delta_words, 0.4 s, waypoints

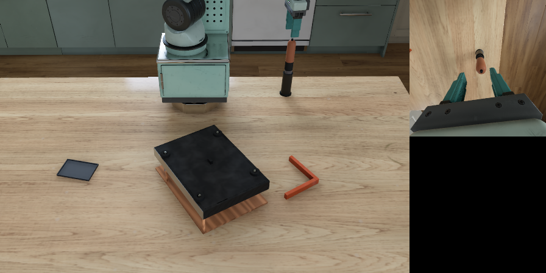R 310 748 1490, 0 100 0, -14 0 99, 54. Camera 1033, -1 64 77, 100 1 0

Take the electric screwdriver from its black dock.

R right 4 away 6 ccw 1 open 2
